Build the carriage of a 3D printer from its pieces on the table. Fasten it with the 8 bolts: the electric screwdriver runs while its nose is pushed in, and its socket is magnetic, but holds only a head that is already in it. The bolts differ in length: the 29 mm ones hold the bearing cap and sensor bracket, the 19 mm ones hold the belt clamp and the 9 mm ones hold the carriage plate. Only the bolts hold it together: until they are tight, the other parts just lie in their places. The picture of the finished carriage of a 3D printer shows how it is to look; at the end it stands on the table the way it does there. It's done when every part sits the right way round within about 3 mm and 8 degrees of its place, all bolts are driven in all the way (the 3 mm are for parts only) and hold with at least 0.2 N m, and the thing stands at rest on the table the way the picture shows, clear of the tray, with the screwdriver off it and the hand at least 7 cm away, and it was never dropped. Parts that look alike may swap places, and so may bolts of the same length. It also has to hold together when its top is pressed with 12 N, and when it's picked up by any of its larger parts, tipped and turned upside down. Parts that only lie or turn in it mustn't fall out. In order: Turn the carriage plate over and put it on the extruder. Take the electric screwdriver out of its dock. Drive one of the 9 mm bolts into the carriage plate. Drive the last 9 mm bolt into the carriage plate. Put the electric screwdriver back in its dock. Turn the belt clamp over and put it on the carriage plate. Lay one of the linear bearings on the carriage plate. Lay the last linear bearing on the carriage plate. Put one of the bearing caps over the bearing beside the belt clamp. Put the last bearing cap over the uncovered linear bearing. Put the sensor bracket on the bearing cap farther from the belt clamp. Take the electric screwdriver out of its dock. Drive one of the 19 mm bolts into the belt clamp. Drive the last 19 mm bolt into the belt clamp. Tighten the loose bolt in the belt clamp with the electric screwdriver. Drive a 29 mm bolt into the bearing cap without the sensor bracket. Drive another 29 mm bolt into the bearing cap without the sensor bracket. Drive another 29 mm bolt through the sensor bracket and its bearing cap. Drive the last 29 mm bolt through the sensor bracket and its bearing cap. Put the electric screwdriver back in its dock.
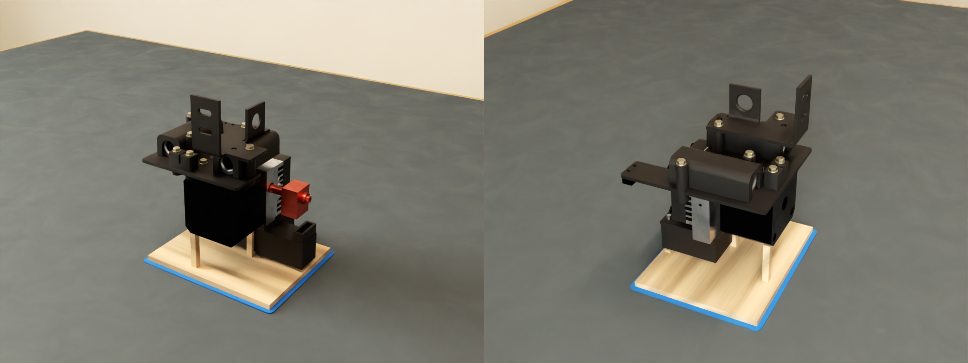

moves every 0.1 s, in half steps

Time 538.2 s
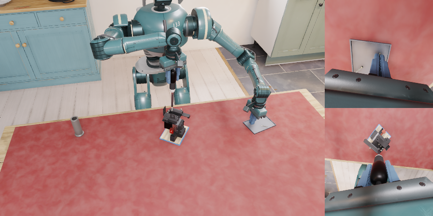C542 R511681491502600501414503449034e439638494 L619754497502600496467504594003e620701573

hold
hold
hold
hold
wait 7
R500496500
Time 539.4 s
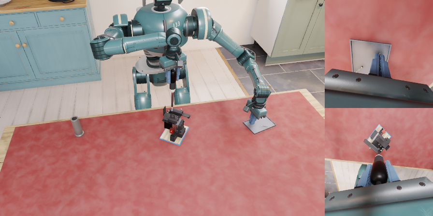C542 R511681491502600501414503449034e439638494 L619754497502600496467504594003e620701573

R500494500
R501494498
hold
R500500500
R500502500
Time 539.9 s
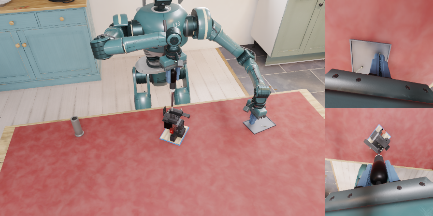C542 R511680491503600501414503449034e439638494 L619754497502600496467504594003e620701573

R500504500
R500504500
R499504502
hold
R500504500
